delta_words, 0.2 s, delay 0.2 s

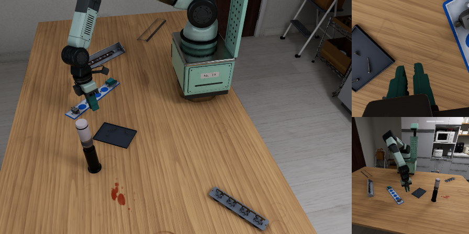R -320 789 870, 13 99 -10, -63 16 76, 13. Camera 859, 1 70 72, 100 -2 0

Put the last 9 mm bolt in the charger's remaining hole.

R right 22 down 4 near 63 tipnear 3 ccw 15 tipleft 7
